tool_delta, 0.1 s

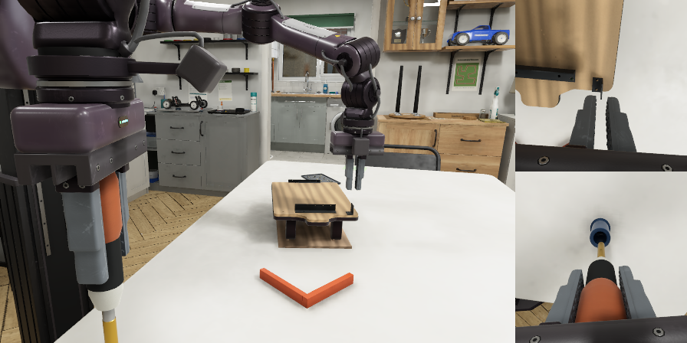R -123 139 273, 0 100 0, -2 0 -100, 35. L 223 239 822, 0 100 0, 100 0 -2, 10. Base. Camera 395, 0 25 97, 100 -1 0

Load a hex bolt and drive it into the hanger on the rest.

R500500490500500500466 L500500500500500500501 B500500500
